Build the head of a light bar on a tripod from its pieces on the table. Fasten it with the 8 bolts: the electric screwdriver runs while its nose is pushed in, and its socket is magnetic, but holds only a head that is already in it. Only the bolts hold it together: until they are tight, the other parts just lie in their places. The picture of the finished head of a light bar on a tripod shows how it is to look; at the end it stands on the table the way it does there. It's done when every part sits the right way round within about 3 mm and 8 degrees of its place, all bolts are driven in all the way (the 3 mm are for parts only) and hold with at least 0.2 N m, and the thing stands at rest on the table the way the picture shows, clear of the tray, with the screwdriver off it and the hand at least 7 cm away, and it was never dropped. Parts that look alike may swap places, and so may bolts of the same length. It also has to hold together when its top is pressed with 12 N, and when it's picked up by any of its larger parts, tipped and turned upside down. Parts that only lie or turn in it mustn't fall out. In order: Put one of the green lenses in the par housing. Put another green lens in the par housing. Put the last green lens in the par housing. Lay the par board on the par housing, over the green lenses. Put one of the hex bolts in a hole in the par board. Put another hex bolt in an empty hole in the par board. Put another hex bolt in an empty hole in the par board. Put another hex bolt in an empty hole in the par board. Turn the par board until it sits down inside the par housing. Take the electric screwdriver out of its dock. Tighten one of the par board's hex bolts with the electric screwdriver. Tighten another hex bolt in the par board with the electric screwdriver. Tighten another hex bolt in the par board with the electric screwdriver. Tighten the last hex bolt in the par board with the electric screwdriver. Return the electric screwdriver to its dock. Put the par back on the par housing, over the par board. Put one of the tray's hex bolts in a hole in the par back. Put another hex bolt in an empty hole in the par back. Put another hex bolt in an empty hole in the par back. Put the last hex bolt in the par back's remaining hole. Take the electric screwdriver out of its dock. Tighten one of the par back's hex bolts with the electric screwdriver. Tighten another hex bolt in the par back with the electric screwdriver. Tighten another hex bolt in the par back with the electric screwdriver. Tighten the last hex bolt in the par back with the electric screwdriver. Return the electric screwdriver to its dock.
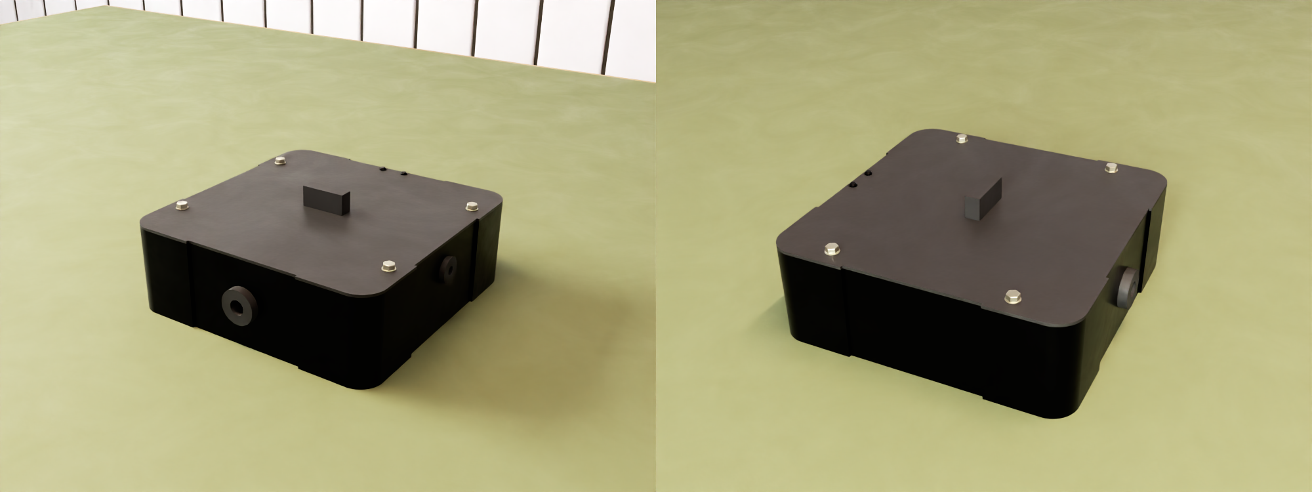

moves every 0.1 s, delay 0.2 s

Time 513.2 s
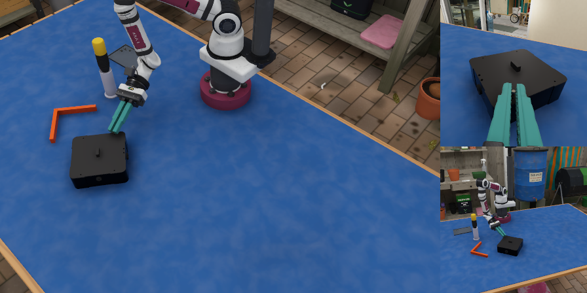C550 R422721453465531412408504538006

R500500500499500500500
hold
hold
hold
hold
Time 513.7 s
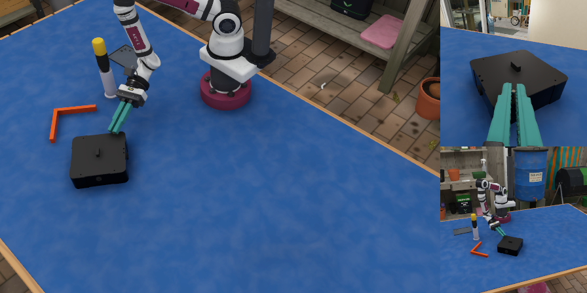C550 R422721453465529411408506538006

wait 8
R500501500
hold
R500502500
hold
R500501500
R500501500
hold
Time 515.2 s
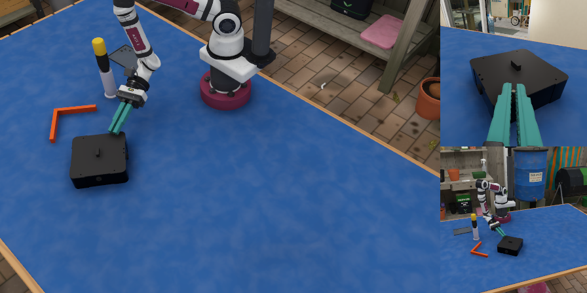C550 R422721453465529411408506538006

R500501500
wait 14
R500500500500500500514
R500500500500500500506
hold
hold
hold
hold
hold
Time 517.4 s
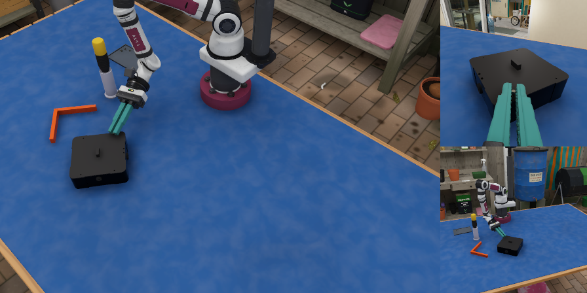C550 R422722453465529411408506538006

hold
hold
hold
hold
hold
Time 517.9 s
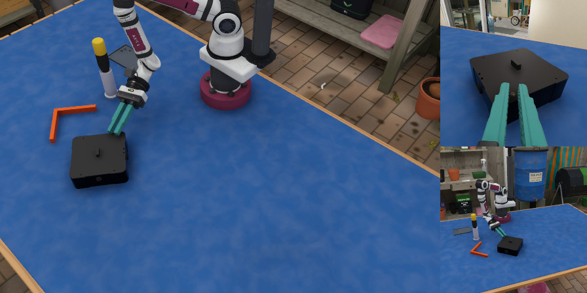C550 R422722453465529411408506538012

hold
hold
hold
hold
hold
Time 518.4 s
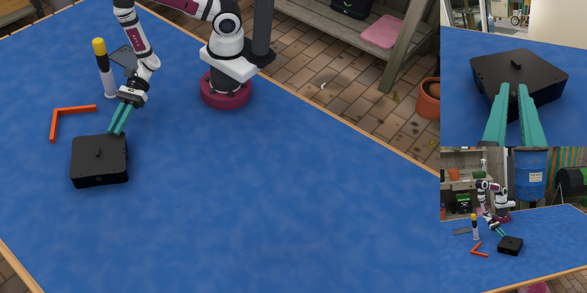C550 R422722453465529411408506538012

hold
hold
hold
hold
hold
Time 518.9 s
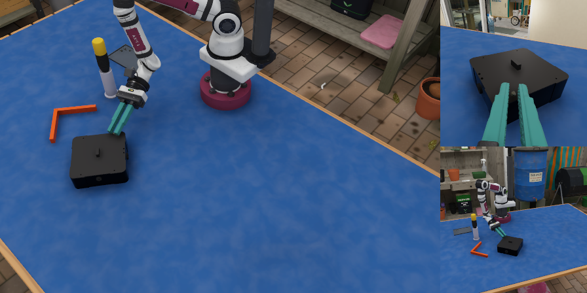C550 R422722453465529411408506538012

hold
hold
hold
hold
hold
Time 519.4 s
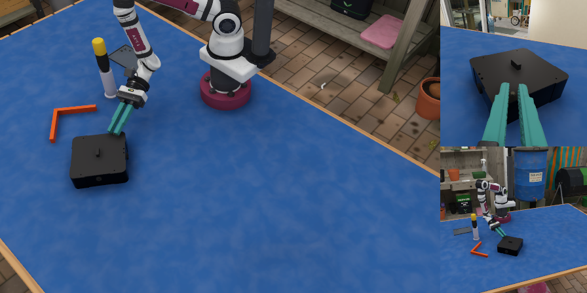C550 R422722453465529411408506538012

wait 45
R500498500
R499491500
R499482501
R497469504501498499500
R495459507502497499500
R494452508503496499500
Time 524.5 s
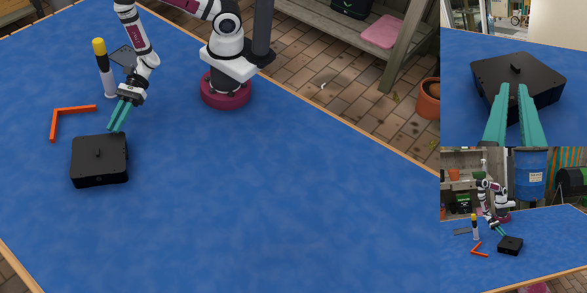C550 R422718453465530411408506538012

R493449508503496498504
R493447509503495498500
R492447511503495498500
R491449515504494498500
R489453520506492498500
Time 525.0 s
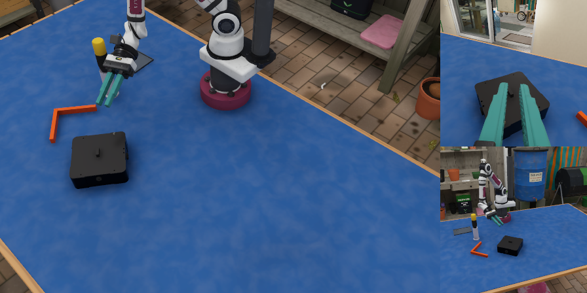C550 R419695458472536411406507533016

R487460527509489497500
R485468533510487497500
R484480537512486497500
R484490539513485498504
R484497541513485498500
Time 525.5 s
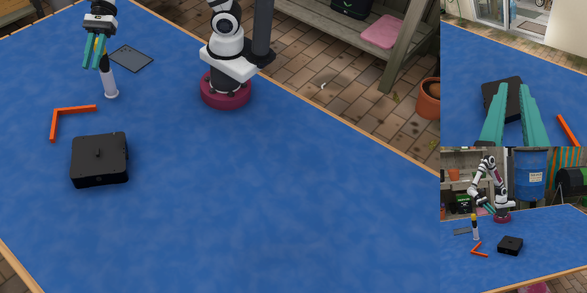C550 R413672469487548413402508519016

R484499543513485499503
R484501544514485500500
R486502544515485501500
R488502548515484502500
R490502551516482504500
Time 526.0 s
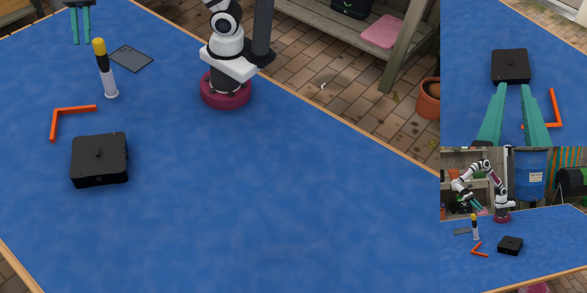C550 R406669490510567426401509494019

R493502555517480505505
R497502558517479506500
R501502560517479508500
R504502560516479509500
R505503561516479510500
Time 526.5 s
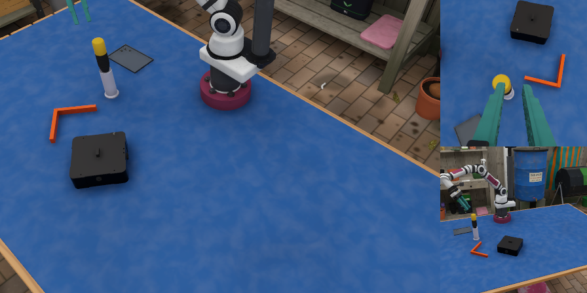C550 R402670517524585453406507466024

R506506560515479511500
R506515558513480512500
R506525553511481511503
R506536543509484509500
R506545533507488507500
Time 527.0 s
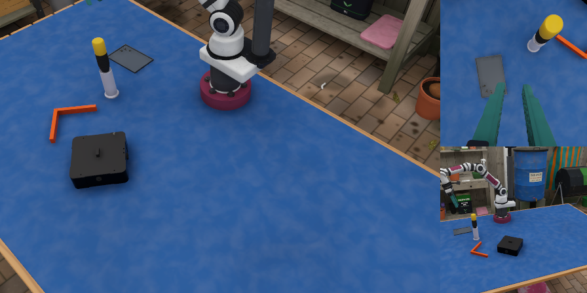C550 R404673547517597484423503437024

R505551522505492506495
R504553515504494505500
R504554511503495504500
R504555510503496503500
R505554509502497503500
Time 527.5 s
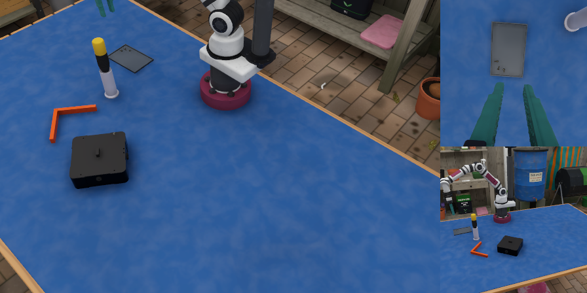C550 R407696563507600496436501423023

R506554509502496503500
R506551509502496503500
R505546507502497503500
R503536504501498502500
R502526502
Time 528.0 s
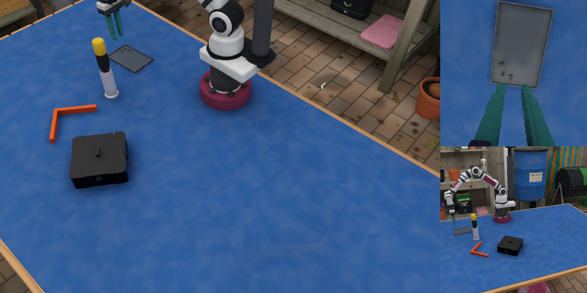C550 R409722568502600500442501419022

R501513501
hold
R500501500
hold
hold
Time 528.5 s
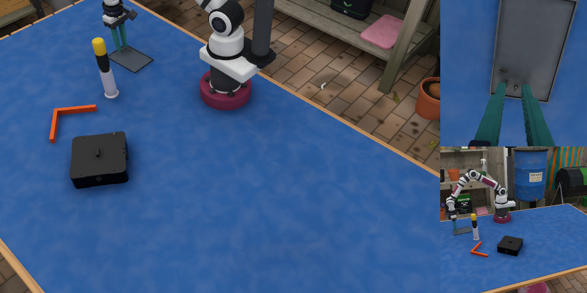C550 R410733569500600501443501418022

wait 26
R500500500500500500478
R499501502
R499501504
R499502503
R500502501
R500503500
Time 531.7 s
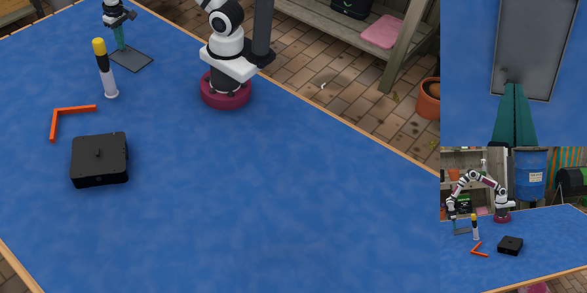C550 R410734570500600501443501418000

R500504500
R500504500
R500503500
R500500500
hold
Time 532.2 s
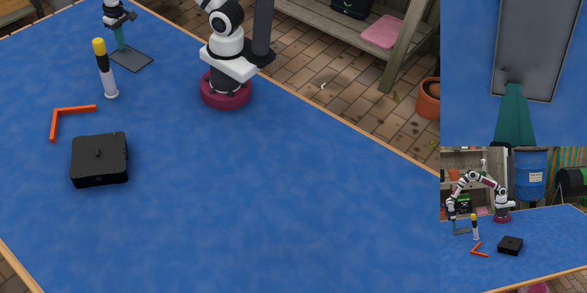C550 R410735570500600501443501418000

hold
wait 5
R500500499
R498501497
R497501496
R496502495
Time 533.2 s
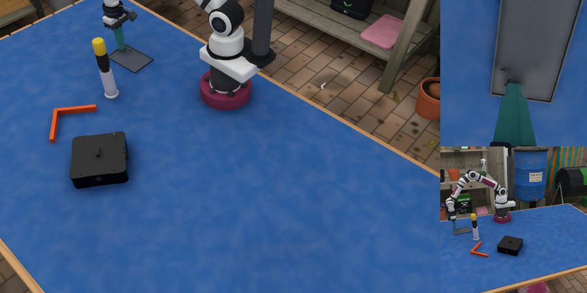C550 R410735570500600501443501418000

R496502495
R496502495
R496502495
R496502495
R496502495
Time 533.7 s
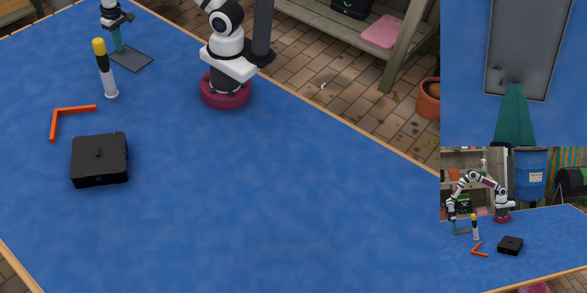C550 R408735568500600501443501418000

hold
hold
hold
hold
hold
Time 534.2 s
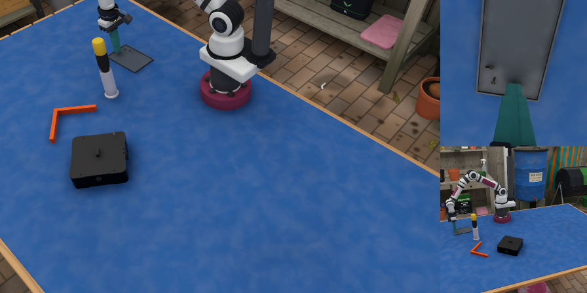C550 R406735566500600501443501418000

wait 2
R500500500
R500498500
R501496500
R503494500500500500526
R505495501
R505498501
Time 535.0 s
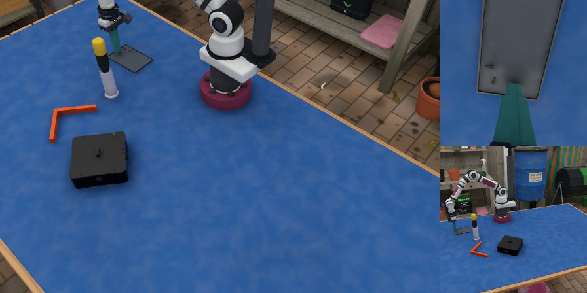C550 R406735566500600501443501418000

R503501500
hold
hold
hold
hold
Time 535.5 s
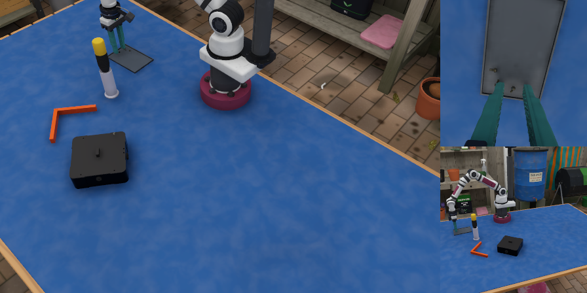C550 R408734566500600501443501418026

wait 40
R500500500500501500493
R500500500500507500500
R500501500500515500486
R499501500501519500500
R499502500501518500500
R500500500500496500500
R501499500499489500500
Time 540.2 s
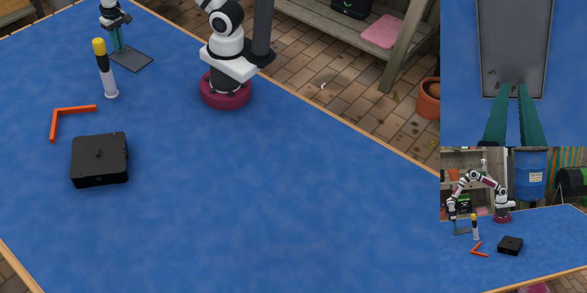C550 R408734566500600501432501426012

hold
hold
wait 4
R500500500500500500505
R500497500
R500493500500500500510
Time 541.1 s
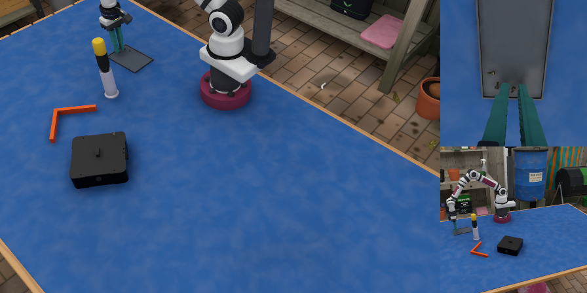C550 R408734566500600501432501426012

R500491500
R500492500
R500495500
hold
hold
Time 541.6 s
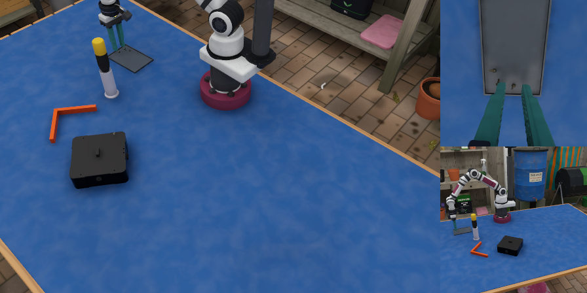C550 R408730566500600501432501426022

R500500500
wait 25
R500499500
R500493500
R499489500500501500500
R499497500500506500500
R498508501500511500500
R499514501500510500500
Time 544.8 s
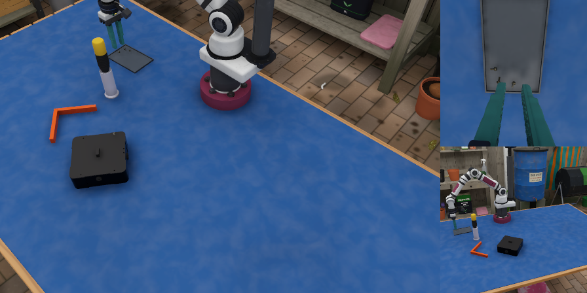C550 R408728566500600501432501427022

R500514501500505500500
R500509500500502500500
hold
hold
hold
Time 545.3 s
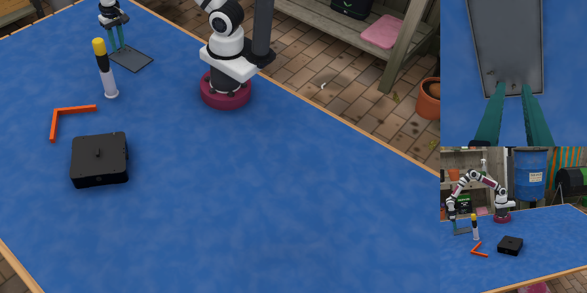C550 R408733566501600501424501435022

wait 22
R500500500500500500490
R501502499500501500500
R502503499500502500500
R501504499500502500500
R500505499
R499506499
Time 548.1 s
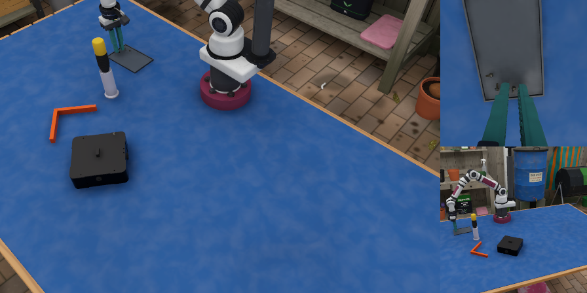C550 R408734566501600501422501437012

R500506500
R500505500
R501505500
R500504500
R500500500
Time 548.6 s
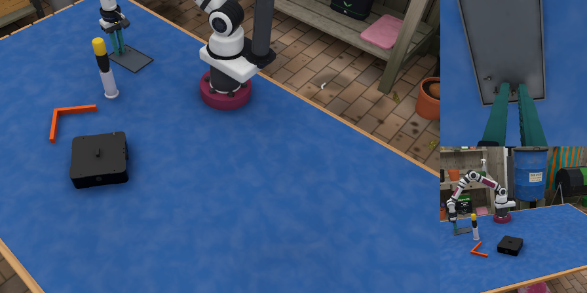C550 R408737566501600501422501437012

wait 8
R500500500500500500488
hold
hold
hold
hold
hold
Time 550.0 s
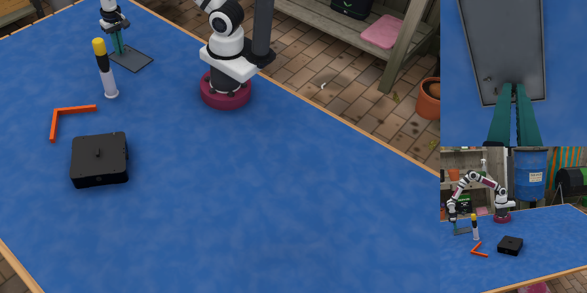C550 R408737566501600501422501437006

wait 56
R500497500
R500489499
R501479498500499500500
R501467495499497499500
R501458493498495499500
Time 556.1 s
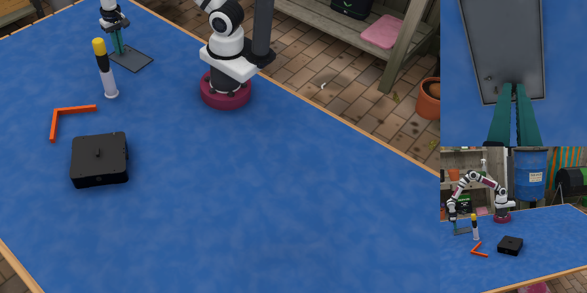C550 R408736566500600501422501437006

R501451491498494498500
R502448490498494498500
R502447490498494497500
R501446489497493497500
R500445488497493497500
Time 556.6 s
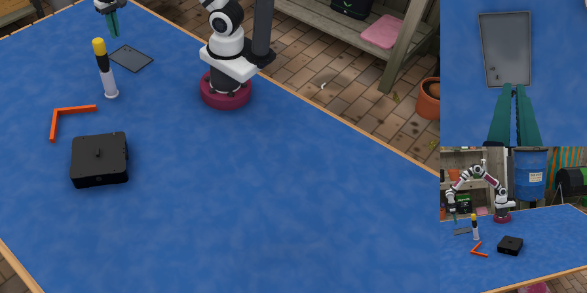C550 R409714562501600499427501431006

R501445486497493497500
R502447484497491497500
R503451480497487496500
R505458474496482494500
R506467469495477492500
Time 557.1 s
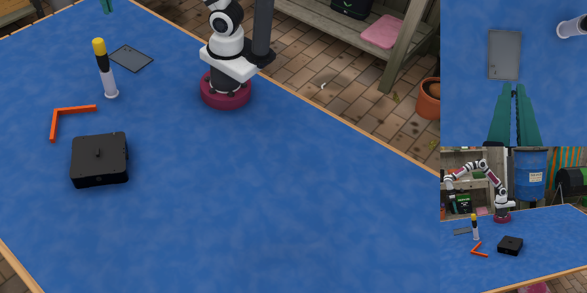C550 R409686556506600496437501422006

R505478464495473490500
R505488460495470488500
R505495457496468487500
R505499456497467487500
R505502457499467487500
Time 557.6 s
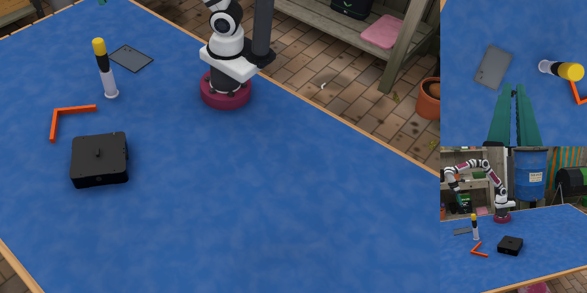C550 R412671540521598496474502404006

R504502458500467487500
R502500459501467487500
R502499459503467488500
R502500459505467489500
R501500459506468490500
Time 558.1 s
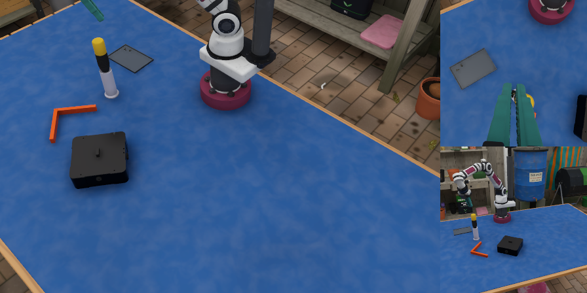C550 R413670519541590514532501405006

R500500458507468490500
R498500457508468491500
R497500455509467492500
R496500453510467494500
R495501451511467495500
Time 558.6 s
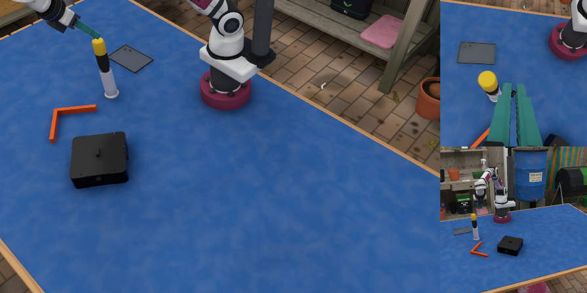C550 R413670498538578549579500439006

R493502451511467496500
R493502450512467497500
R492501450512467499500
R490500449512467501500
R489501448511468502500
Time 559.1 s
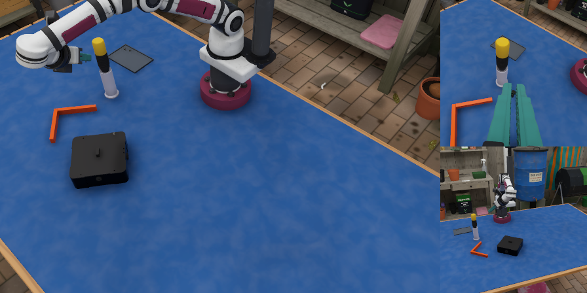C550 R410670473507563577600499492006

R490503448510469503500
R491509450510470504500
R492517453508472505500
R494527457506476505500
R494536463504480504500
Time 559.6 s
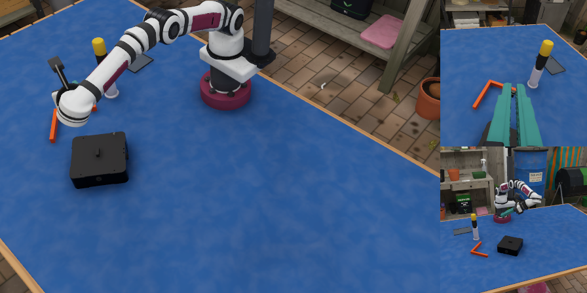C550 R406672446461546580589498545006

R495543470504484504500
R497548476502487503500
R498550480501490502500
R498552482501491501500
R498551483501492502500
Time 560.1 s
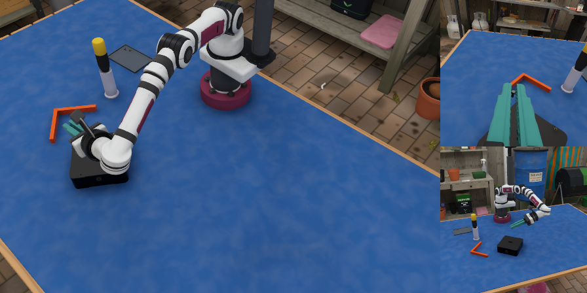C550 R404690428434534567570498571006

R499549484501492502500
R499542486500493501500
R499532491
R499521495499498500500
R499510499
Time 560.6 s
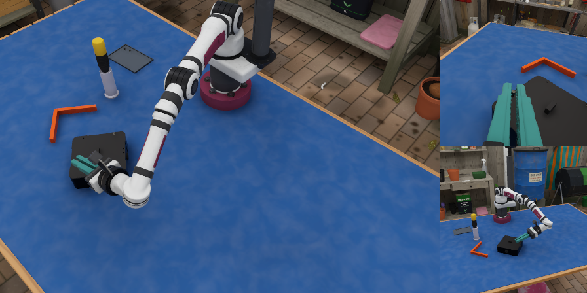C550 R405712420425530559561498579006

R499503500
hold
hold
hold
hold
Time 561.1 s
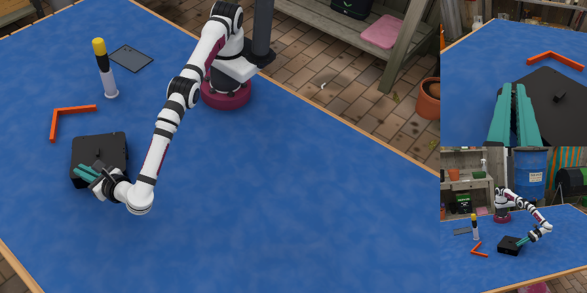C550 R404719419423530556559498581006

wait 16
R500502500498500500500
R499504500496500501500
R499504500495500501500
hold
R500501500
hold
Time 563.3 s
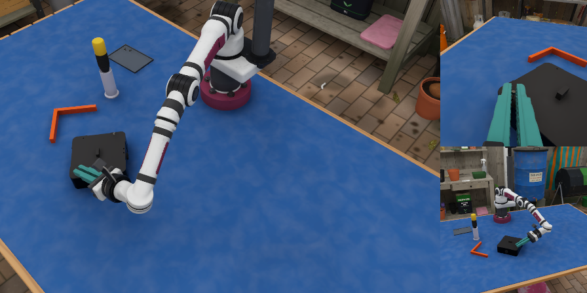C550 R404720419423532555559503581006

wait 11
R500501500
R500503500
R500504500
R500503500
R500503500
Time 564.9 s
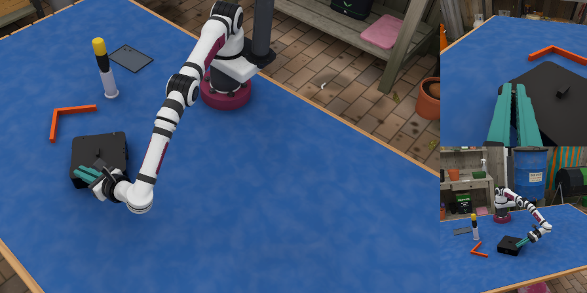C550 R404721419423533555559503581006

R500503500
R500503500
R500503500
hold
hold
